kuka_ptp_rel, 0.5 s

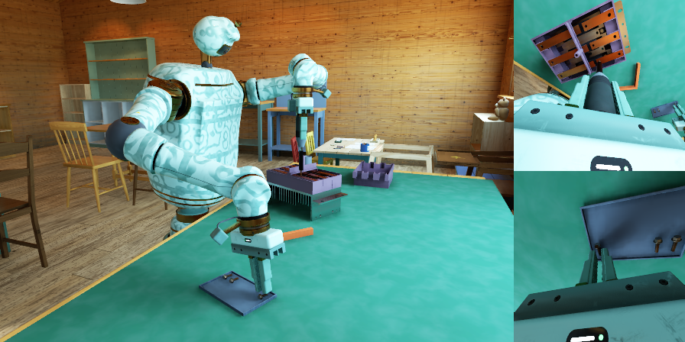R joints 70 69 -79 83 96 -75 146, 512 -494 28, 16 -6 -99, -94 31 -17, 9. L joints 110 18 -85 105 141 -117 -24, 425 27 273, -1 -1 -100, 50 -87 0, 37. Torso joints 275. Base. Camera 800 -1144 445, -41 88 -23, 91 41 -1

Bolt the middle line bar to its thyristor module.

R: PTP_REL {A1 -0.81, A2 -1.07, A3 -0.09, A4 -1.78, A5 -0.42, A6 1.17, A7 -0.99}
R: GRIP(9.5)
L: PTP_REL {A1 -0.40, A2 0.14, A3 -0.11, A4 0.44, A5 -0.54, A6 0.27, A7 0.09}
L: GRIP(26.9)
